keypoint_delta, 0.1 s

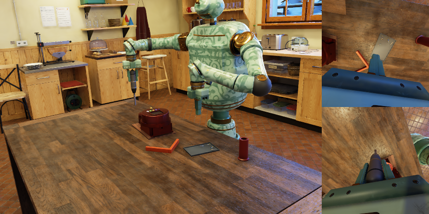R -196 353 1810, 0 100 0, 97 0 25, 36. L 156 440 1344, 1 100 0, 48 0 -88, 0. Base. Camera 615, -2 29 96, 100 6 0

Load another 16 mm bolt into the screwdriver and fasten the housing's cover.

R500499501509500502490500497 L500500501500500499500500499 B500521500
